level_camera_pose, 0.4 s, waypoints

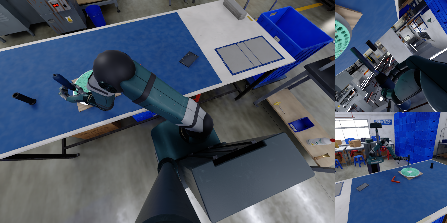R -530 514 348, -59 -10 80, -81 1 -59, 24, tips 16 29 123, 21 68 125, 4 68 124. Base. Camera 716, 0 93 36, 100 0 0
R368629337441490580419501441024t500500500i500500500m500500500 B500500500

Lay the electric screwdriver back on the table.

R388630355455526586410488457009t501525490i499484495m501491496
